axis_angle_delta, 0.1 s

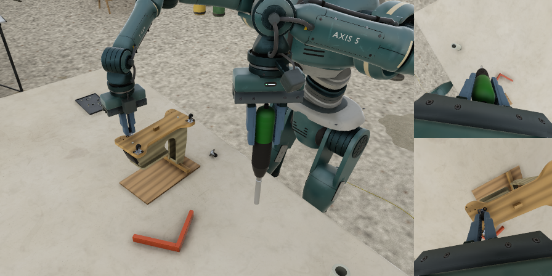R 578 -181 218, -1 0 -100, -100 5 1, 8. L 510 264 424, 7 12 -99, 82 -58 -1, 34. Base. Camera 896 612 800, -48 -64 -60, -80 60 0

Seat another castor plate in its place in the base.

right position: 0.4 -0.3 0.1; rotation: 0.00 0.00 1.00 22.1; gripper: 0.0
left position: 0.0 0.0 0.1; gripper: 0.0
